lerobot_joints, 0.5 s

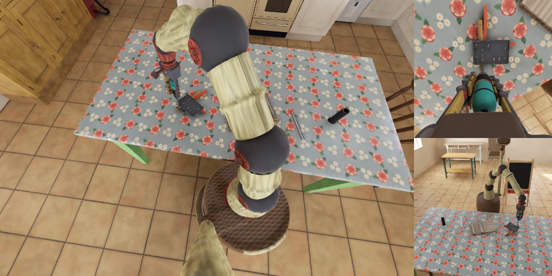R joints -13 22 23 82 3 55 73, 636 155 929, -3 4 -100, -88 -47 1, 34. Torso joints 154. Base. Camera 36 175 1622, 38 -13 -92, -31 -95 0
{"j1.pos": -13.1, "j2.pos": 21.9, "j3.pos": 22.6, "j4.pos": 81.9, "j5.pos": 3.2, "j6.pos": 55.0, "j7.pos": 73.4, "grip.pos": 26, "t1.pos": 154.5, "forward.pos": 0.0, "left.pos": 0.0, "turn_left.pos": 0.0}

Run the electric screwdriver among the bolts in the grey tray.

{"j1.pos": -12.5, "j2.pos": 22.3, "j3.pos": 22.4, "j4.pos": 81.4, "j5.pos": 3.1, "j6.pos": 55.6, "j7.pos": 73.0, "grip.pos": 0, "t1.pos": 154.6, "forward.pos": -0.1, "left.pos": -0.1, "turn_left.pos": 0.0}
